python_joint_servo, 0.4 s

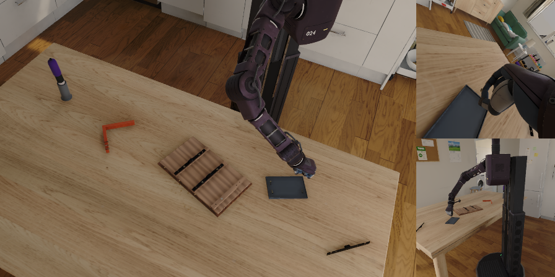R joints 62 49 -109 81 -57 23 109, 445 -175 72, 0 0 -100, 32 95 0, 0, tips 15 34 90, 16 45 91, 5 37 53, -9 36 48, -18 35 43. Torso joints 791. Base. Camera 943 -859 1208, -54 30 -79, 42 91 6
arm.servo_j([1.087, 0.847, -1.903, 1.412, -0.994, 0.409, 1.901])
arm.gripper.move(0.000)
arm.move_thumb(0.015, 0.034, 0.090)
arm.move_index(0.016, 0.045, 0.091)
arm.move_middle(0.005, 0.037, 0.053)
arm.move_ring(-0.009, 0.036, 0.048)
arm.move_little(-0.018, 0.035, 0.043)
torso.move(0.791)
base.move(0.000, 0.000, 0.000)

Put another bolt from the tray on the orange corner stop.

arm.servo_j([1.085, 0.854, -1.900, 1.417, -0.993, 0.408, 1.896])
arm.move_thumb(0.015, 0.037, 0.088)
arm.move_index(0.017, 0.040, 0.088)
arm.move_little(-0.018, 0.034, 0.043)
base.move(-0.019, -0.025, -0.032)
